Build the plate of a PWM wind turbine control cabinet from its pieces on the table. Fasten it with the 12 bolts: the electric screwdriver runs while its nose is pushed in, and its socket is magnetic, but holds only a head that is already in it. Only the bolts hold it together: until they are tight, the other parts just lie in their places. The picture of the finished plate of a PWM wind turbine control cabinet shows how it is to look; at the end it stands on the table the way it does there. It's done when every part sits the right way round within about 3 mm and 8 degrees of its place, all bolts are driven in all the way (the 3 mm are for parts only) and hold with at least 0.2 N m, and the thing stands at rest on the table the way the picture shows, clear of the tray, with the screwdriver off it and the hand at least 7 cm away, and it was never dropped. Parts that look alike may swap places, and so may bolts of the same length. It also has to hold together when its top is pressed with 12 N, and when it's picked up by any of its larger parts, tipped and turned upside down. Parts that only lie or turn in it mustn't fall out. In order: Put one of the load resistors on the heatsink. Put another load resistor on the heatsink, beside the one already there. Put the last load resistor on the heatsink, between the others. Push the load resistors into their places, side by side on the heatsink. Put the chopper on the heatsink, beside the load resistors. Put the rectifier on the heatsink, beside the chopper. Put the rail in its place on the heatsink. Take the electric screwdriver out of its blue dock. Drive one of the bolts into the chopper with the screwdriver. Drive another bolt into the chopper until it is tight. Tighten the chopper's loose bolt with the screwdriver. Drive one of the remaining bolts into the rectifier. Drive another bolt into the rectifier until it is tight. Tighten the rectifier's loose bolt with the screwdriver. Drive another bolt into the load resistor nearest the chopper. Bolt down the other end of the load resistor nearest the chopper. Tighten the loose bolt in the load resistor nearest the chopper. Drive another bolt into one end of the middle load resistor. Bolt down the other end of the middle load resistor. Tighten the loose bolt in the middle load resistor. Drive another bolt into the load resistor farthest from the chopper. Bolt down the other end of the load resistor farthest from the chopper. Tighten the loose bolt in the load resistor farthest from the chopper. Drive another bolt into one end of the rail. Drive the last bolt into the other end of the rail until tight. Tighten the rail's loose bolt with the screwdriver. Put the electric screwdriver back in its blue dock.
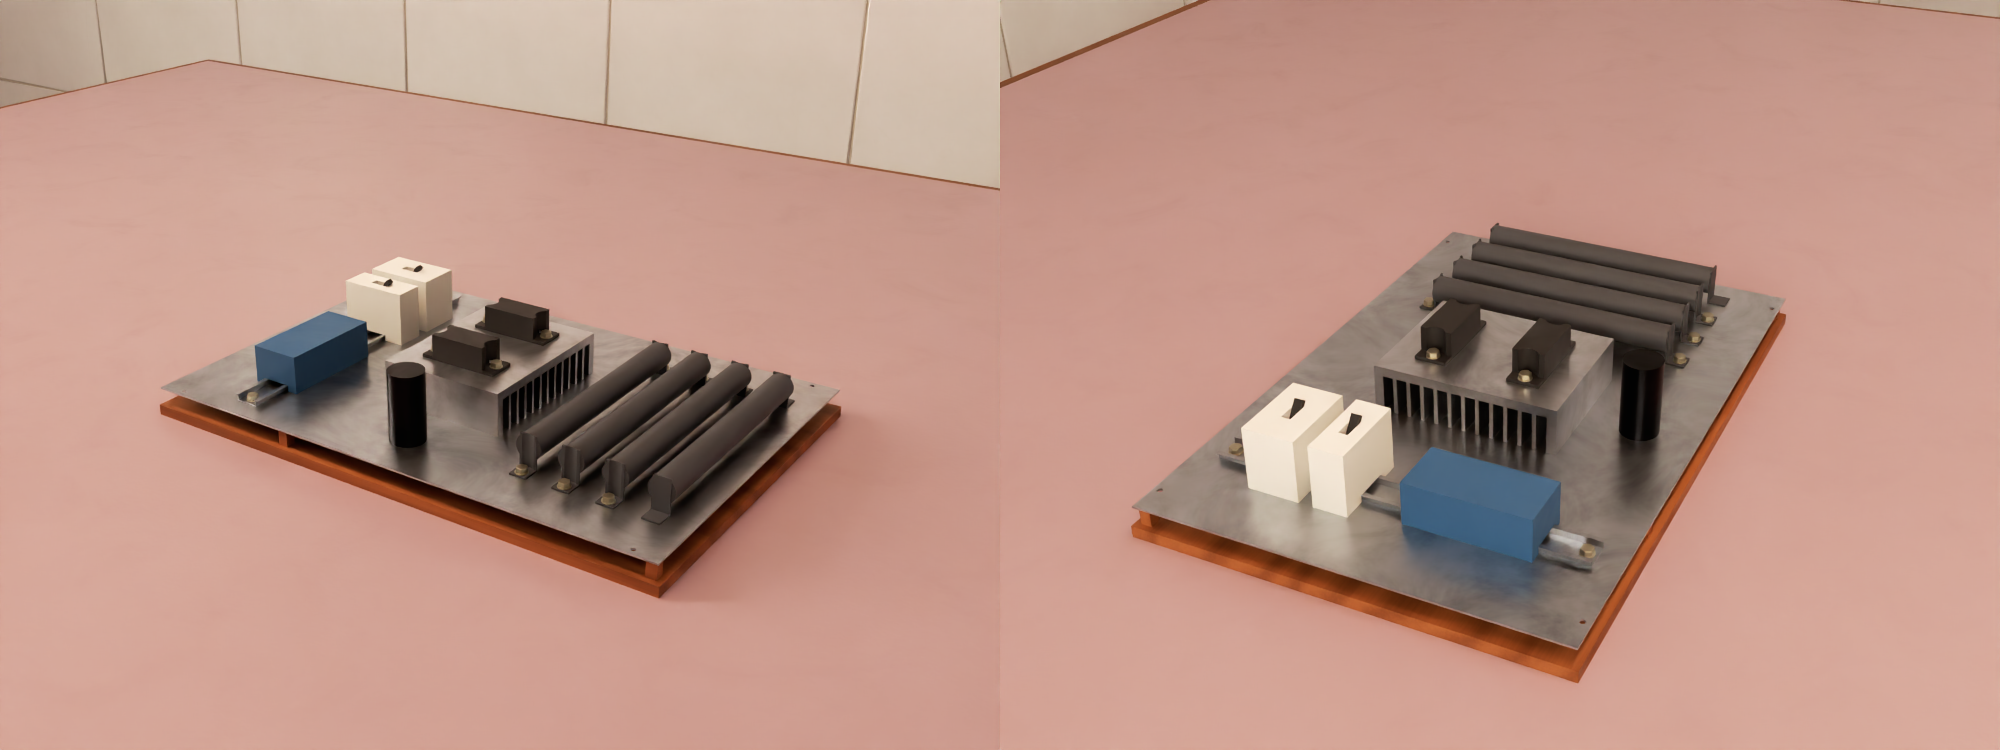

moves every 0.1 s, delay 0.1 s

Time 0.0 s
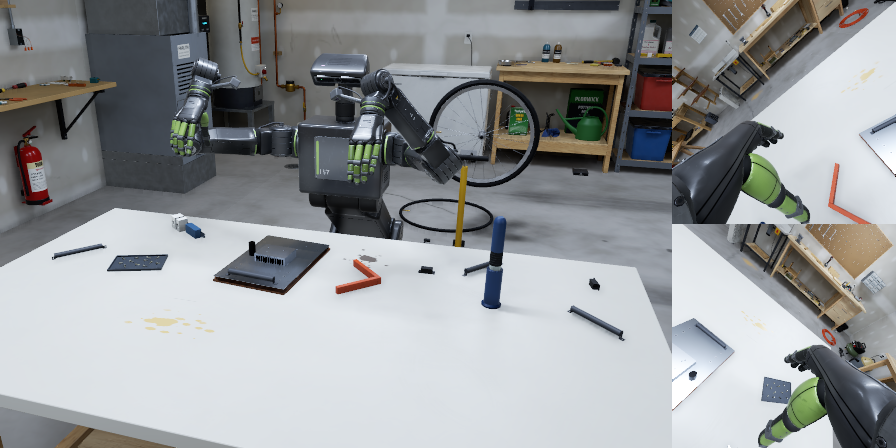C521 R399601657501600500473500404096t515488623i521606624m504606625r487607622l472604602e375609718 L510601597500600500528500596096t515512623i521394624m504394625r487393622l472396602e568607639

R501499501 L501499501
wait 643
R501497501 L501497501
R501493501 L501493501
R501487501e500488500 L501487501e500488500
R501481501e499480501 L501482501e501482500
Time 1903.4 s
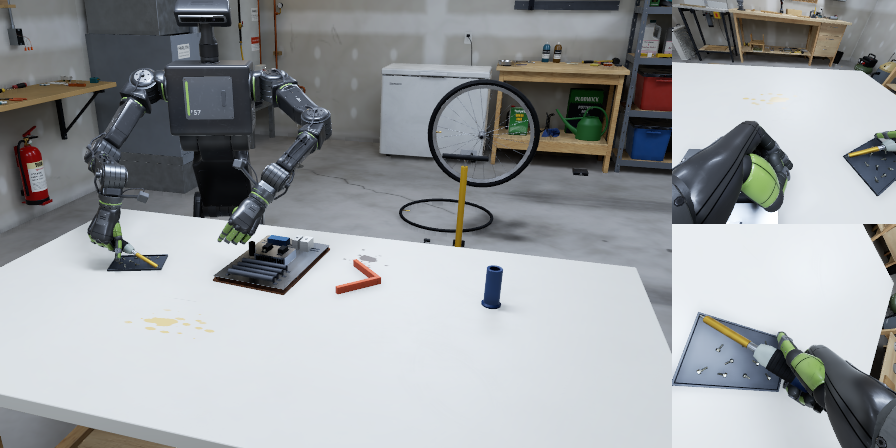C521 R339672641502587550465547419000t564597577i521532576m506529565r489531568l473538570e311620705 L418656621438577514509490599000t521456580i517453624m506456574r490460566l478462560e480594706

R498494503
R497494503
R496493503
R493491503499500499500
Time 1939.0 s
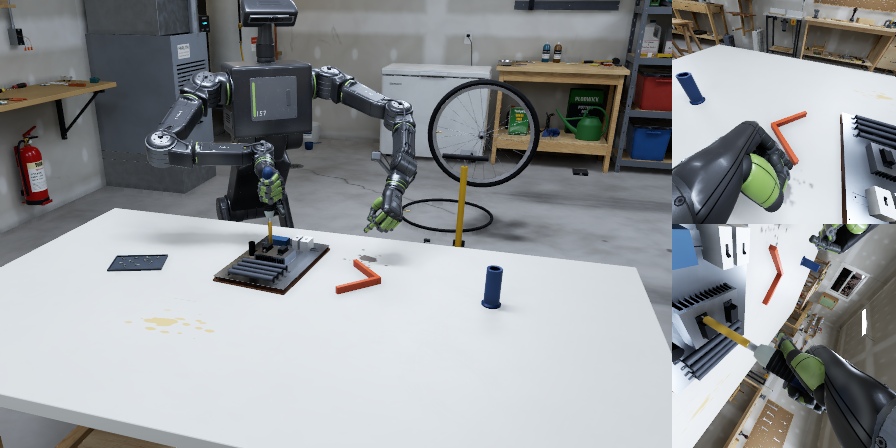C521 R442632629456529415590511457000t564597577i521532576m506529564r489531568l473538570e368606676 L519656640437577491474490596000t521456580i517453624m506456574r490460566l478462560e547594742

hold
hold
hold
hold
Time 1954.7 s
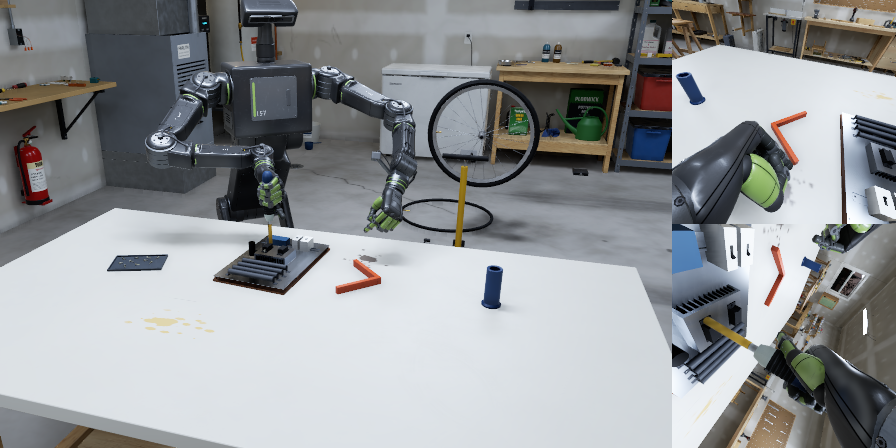C521 R442635628456530415590510457000t565597577i521532576m505529564r489530567l473538570e367607677 L519656641437577491474490596000t521456580i517453624m506456574r490460566l478462560e546594741

Ri500499495r500502494
hold
R498502501
hold
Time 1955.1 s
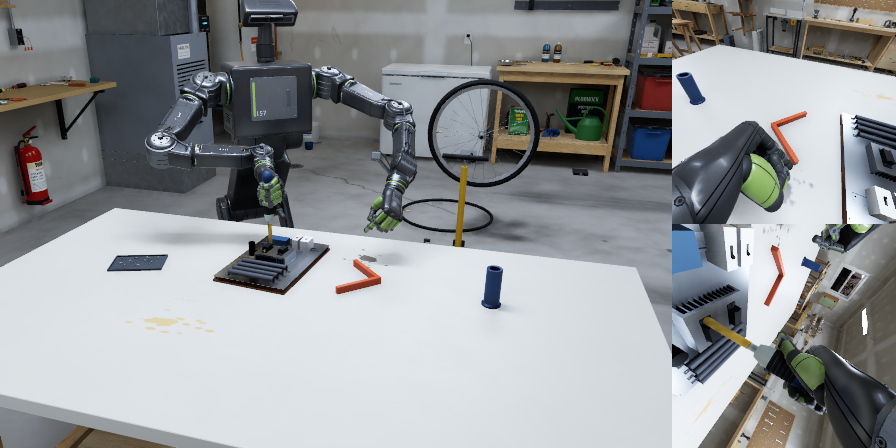C521 R442635628456530415590510457000t564597577i521532576m505529564r489529566l473538570e367607677 L519656641437577491474490596000t521456580i517453624m506456574r490460566l478462560e546594741

hold
R499503501
hold
hold
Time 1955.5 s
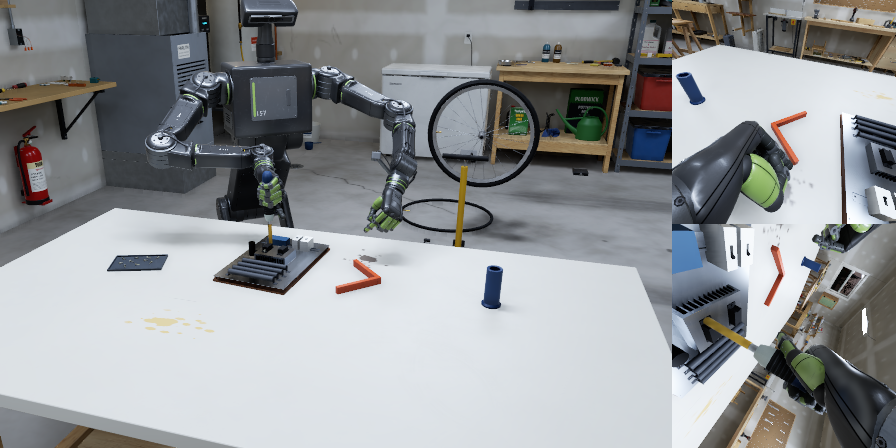C521 R442635628456530415590510457000t564597577i521532575m505529564r489529566l473538570e367607677 L519656641437577491474490596000t521456580i517453624m506456574r490460566l478462560e546594741

hold
hold
hold
hold
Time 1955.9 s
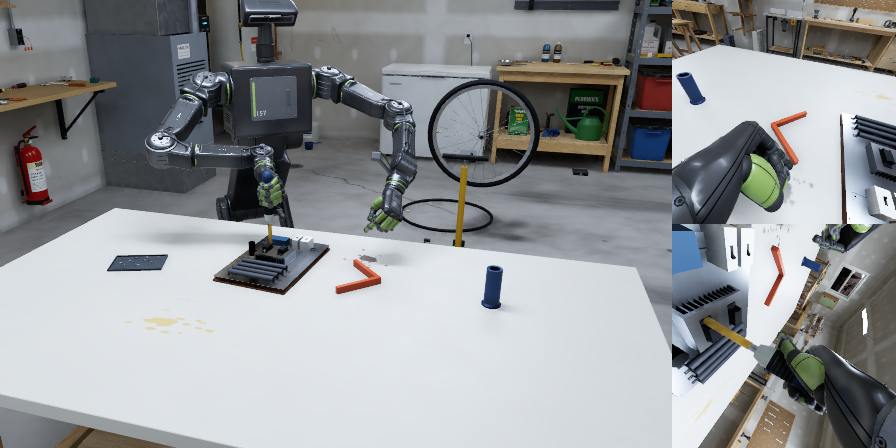C521 R442635628456530415590510457000t564597577i521532575m505529564r489529566l473538570e367607677 L519656641437577491474490596000t521456580i517453624m506456574r490460566l478462560e546594741

hold
hold
hold
hold
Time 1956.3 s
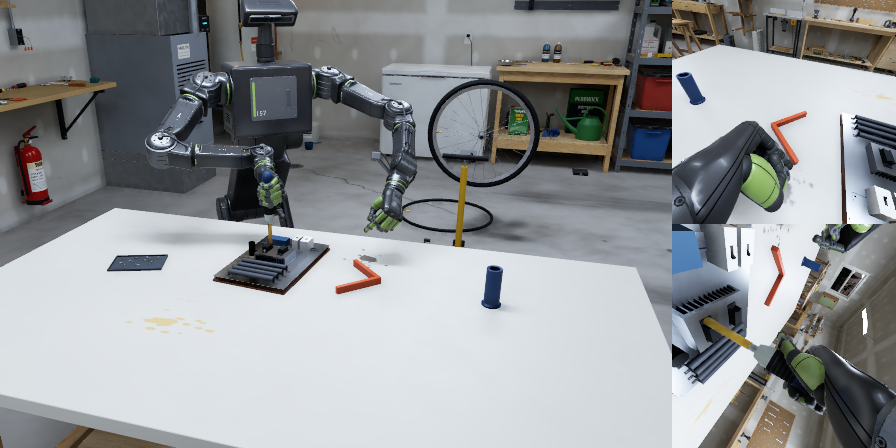C521 R442635628456530415590510457000t564597577i521532575m505529564r489529566l473538570e367607677 L519656641437577491474490596000t521456580i517453624m506456574r490460566l478462560e546594741

hold
hold
hold
hold
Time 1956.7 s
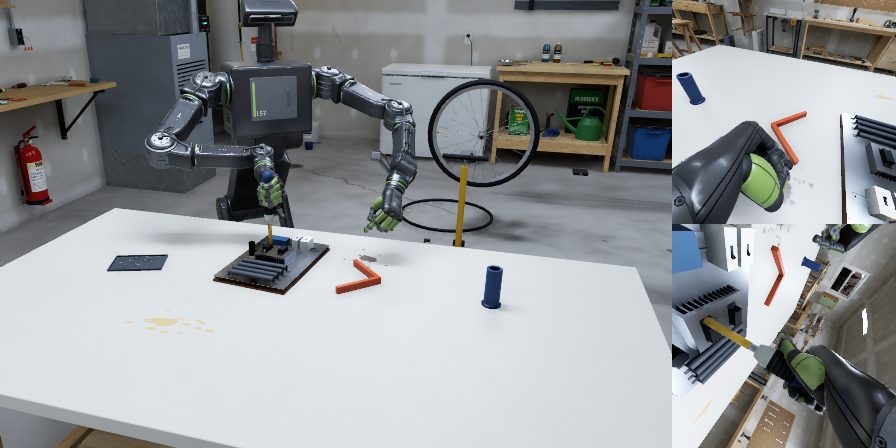C521 R442635628456530415590510457000t564597577i521532575m505529564r489529566l473538570e367607677 L519656641437577491474490596000t521456580i517453624m506456574r490460566l478462560e546594741

hold
hold
hold
hold
